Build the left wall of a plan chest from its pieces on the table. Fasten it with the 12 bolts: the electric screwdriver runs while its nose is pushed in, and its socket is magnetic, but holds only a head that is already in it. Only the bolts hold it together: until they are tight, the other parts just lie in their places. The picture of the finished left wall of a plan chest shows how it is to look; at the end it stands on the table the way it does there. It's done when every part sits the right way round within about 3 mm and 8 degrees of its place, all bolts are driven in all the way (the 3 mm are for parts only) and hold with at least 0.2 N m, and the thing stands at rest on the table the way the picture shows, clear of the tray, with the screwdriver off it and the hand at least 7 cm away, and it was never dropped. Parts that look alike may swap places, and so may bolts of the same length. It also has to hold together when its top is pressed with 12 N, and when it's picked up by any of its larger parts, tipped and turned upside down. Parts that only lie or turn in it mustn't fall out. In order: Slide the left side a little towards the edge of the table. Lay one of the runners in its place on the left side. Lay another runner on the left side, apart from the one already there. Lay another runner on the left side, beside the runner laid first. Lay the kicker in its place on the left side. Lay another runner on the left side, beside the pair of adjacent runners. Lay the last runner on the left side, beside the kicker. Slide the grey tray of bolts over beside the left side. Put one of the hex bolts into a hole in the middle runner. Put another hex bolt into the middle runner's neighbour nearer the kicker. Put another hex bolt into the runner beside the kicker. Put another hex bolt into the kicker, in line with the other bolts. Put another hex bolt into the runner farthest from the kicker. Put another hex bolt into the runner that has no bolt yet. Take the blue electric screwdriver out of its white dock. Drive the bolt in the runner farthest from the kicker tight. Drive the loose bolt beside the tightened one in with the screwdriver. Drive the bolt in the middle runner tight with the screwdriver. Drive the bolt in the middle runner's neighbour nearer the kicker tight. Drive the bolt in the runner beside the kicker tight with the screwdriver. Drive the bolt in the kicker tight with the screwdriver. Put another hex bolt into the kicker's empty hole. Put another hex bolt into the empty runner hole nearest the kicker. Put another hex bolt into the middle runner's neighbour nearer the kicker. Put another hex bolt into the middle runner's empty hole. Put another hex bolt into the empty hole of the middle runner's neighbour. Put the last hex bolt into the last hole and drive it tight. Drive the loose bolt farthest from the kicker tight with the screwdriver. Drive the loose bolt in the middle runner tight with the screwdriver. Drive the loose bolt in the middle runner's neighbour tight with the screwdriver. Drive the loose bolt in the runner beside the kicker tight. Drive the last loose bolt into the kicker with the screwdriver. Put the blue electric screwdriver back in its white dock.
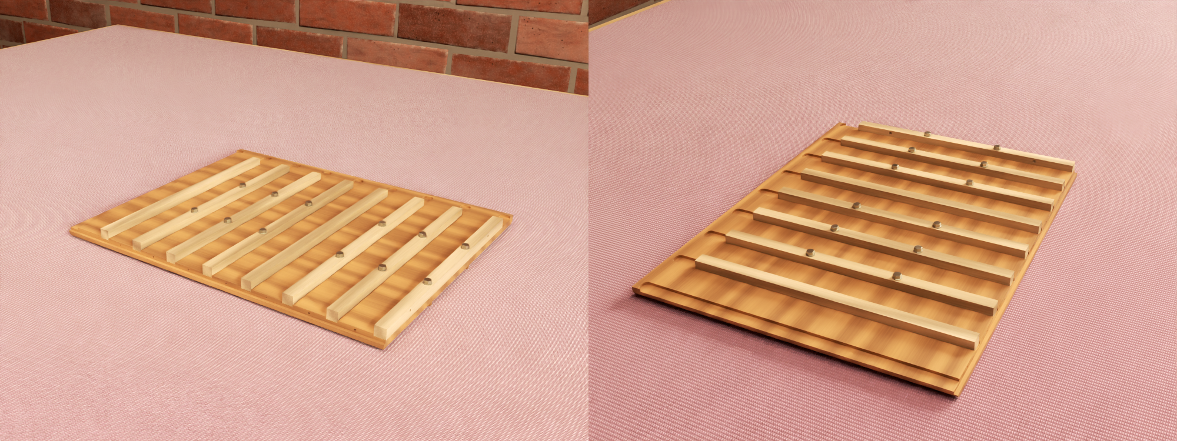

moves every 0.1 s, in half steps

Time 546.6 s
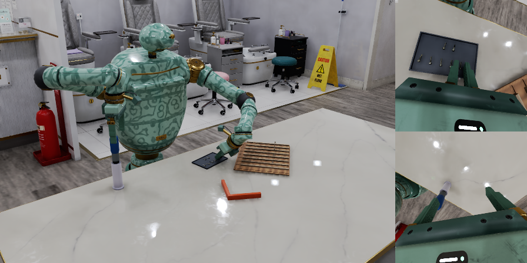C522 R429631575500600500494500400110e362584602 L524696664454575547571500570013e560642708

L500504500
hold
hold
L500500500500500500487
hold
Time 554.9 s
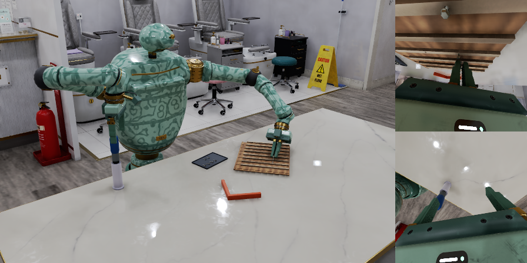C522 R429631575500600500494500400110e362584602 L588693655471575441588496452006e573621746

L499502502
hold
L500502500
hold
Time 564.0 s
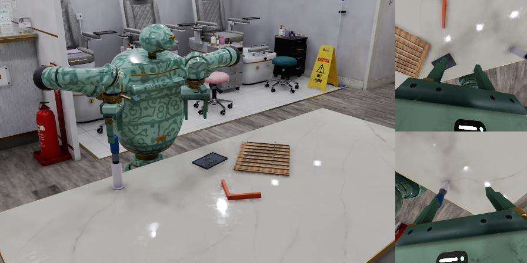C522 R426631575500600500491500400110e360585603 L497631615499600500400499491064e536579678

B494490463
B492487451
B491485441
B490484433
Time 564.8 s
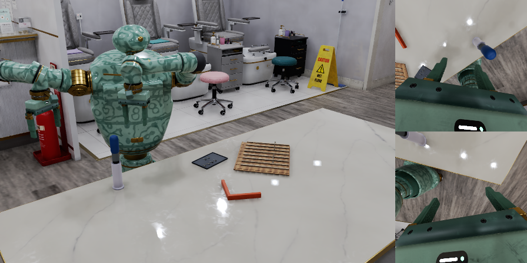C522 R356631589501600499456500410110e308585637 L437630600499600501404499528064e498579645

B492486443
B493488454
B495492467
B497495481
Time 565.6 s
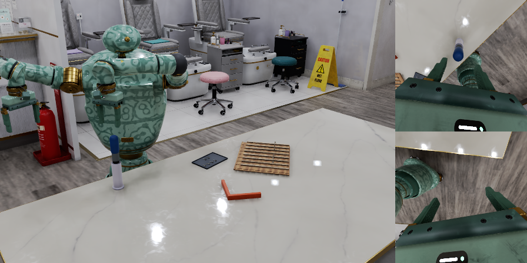C522 R334631600500600499444500417110e290585657 L416630600499600501408499540064e479579636

hold
hold
hold
hold
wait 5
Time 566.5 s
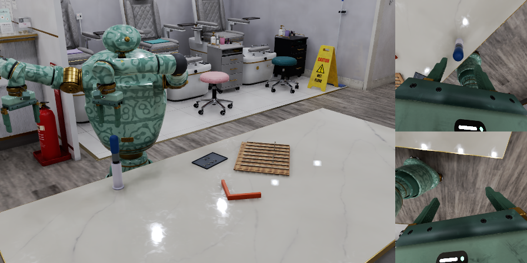C522 R334631600500600499444500417110e290585657 L416630600499600501408499540064e480579636

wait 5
L501502503500500500497
L508518502
L512536502500500500494
L514550502
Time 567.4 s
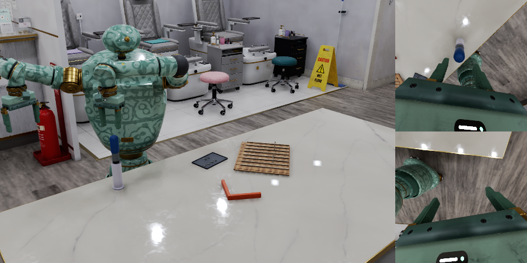C522 R334631600500600499444500417110e290585657 L418635601499600501408499540057e481582635

L510562503498498499497
L503568503
L501572503500500500497
L502570501
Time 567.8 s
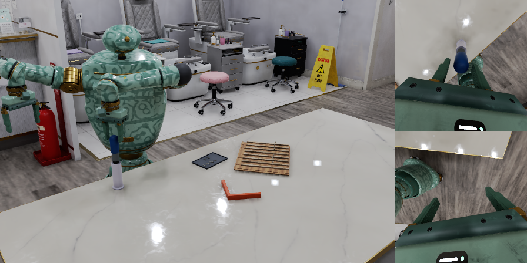C522 R334631600500600499444500417110e290585657 L419649601500600500408500540051e484590633

L503566499500500500497
L500552500
L497536501
L499518504
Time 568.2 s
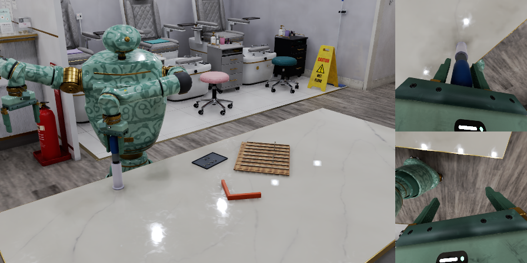C522 R334631599500600499444500417110e290585657 L419661600500600500408500539048e484597631

L499508504
hold
hold
L500498500499500502460
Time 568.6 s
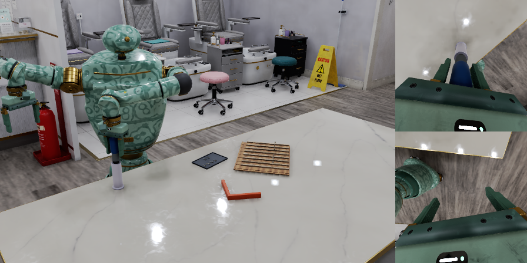C522 R334631600500600499444500417110e290585657 L419662601500600500408500539048e484598631

L500498500499500502460
L502498501500500500460
hold
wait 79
L499496502
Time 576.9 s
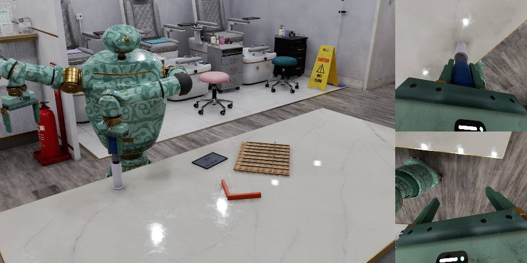C522 R334631599500600499444500417110e290585657 L419662601499600500408499539034e484598631

L499490502
L500482500
L500472500
L500460500
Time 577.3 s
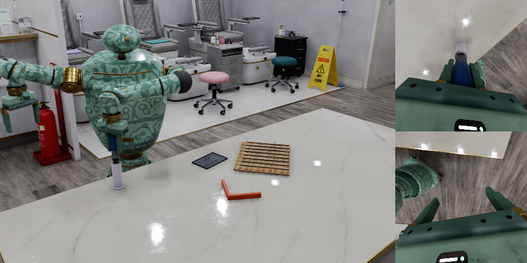C522 R334631599500600499444500417110e290585657 L419658600499600500408499539034e484596631

L497446501
R510490501 L497436501
R525476501 L497428501
R546460502 L500424500
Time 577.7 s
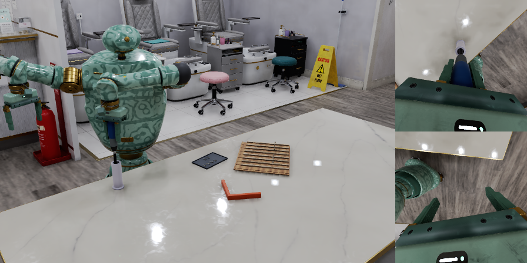C522 R338628599500600499444500417110e291583655 L418644600499600500408499540034e483588633

R566448504499498496491 L500424500
R582448507499496491500 L499426502
R592456508496496486481 L501426503
R598468508495494482500 L506436502
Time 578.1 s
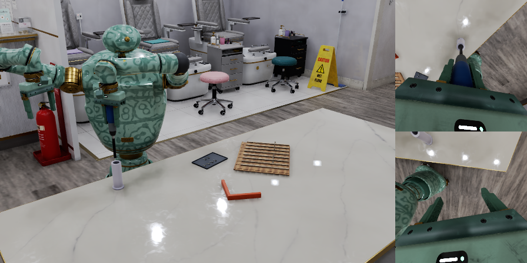C522 R356618600508600498447502415091e298577650 L418628600499600500408499540034e481579636

R604480510495492477489 L513450500
R608490509491492474500 L527450494
R609498507492492472489e521508473 L545440485500498500500
R607498506492490472500 L564442478500496500500
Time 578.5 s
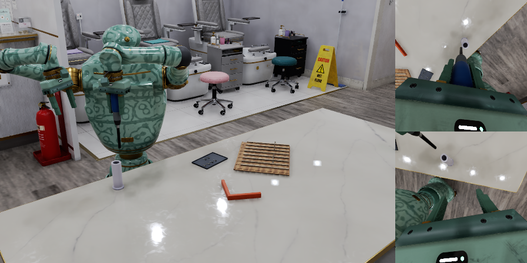C522 R379616602525597493453506412069e304577643 L426617598499600500408499539034e484573639

R605494508490490472489 L580456473500494500500
R604492510490492472500 L588476467500492500500
R606494510490492472489 L591488464500492500500
R608496509488492471500 L591494464499492497500
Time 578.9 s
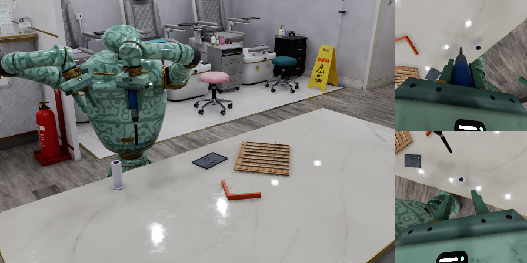C522 R402615603544589489460508409047e311579636 L445612590499600501406498534034e493572642

R611498508488492471489 L591496466499490497500
R611498508488492471500e544514468 L591498466500490500500
R611496508488492471489 L591502466500492500500
R611494508488492471500 L588516467500492500500
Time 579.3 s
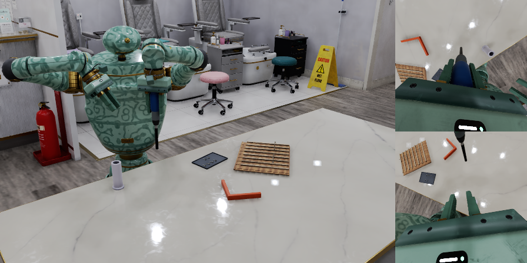C522 R426614604561577485467507406025e321582629 L465613582499600500404499527034e500576643

R607494506486492472489 L579530468498492499500
R603496505486494472500 L567552475499494497500
R600496502486494472493 L553570483
R596506503486494472500 L539582489500498500500
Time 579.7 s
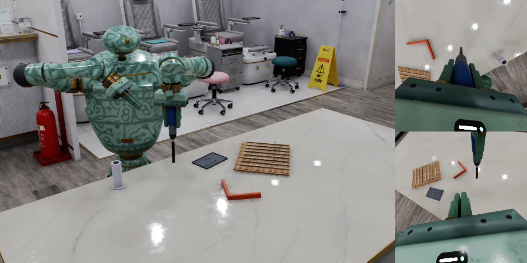C522 R449614605576563481473503404004e334586622 L479626577499600500403499524034e507584642

R592520506487496475495 L526584491
R582540507490496480500 L516576495
R565560506490496484500 L511564497
R547578504493498489500 L509546499
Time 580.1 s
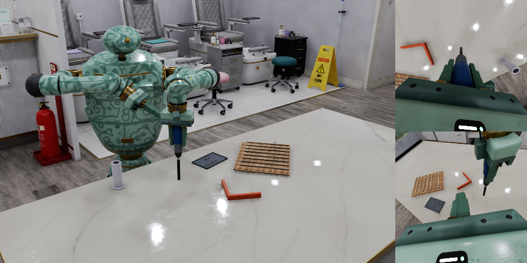C522 R465625606584551480476500403000e346595618 L483643575499600500403499523034e512594641

R533592502e530564491 L504530499
R524598503 L502514501
R519600506 L499504502
R520604504 L499500502
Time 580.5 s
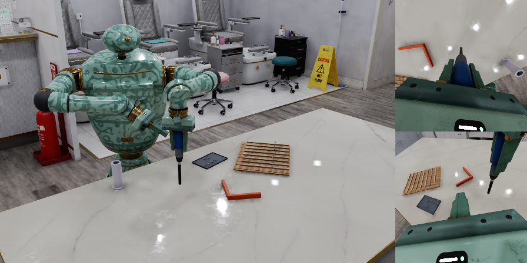C522 R471646607584550479476499403000e352610616 L483646575499600500403499523034e513596641

R523598501e526574504
R523594501
R520592504
R516586503e520564515
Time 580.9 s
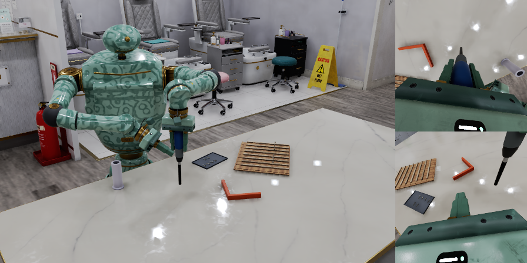C522 R476667607584550479477500403000e358626618 L483646575499600500403499523034e513596641

R513576504
R511558506
R507540504
R504520501
